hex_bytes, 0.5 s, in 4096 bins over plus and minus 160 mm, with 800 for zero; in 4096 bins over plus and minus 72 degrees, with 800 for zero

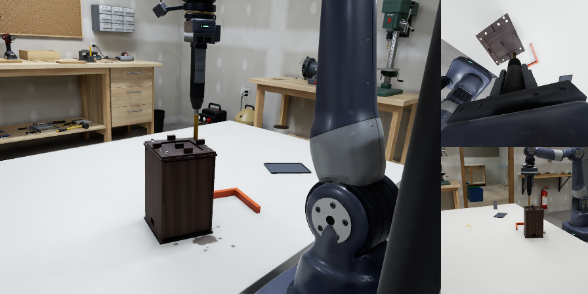R -47 85 821, 1 100 0, -26 0 96, 33. Base. Camera 436, 2 29 96, 100 -6 0

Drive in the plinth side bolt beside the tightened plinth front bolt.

7FF80084F800800800FFF800800800
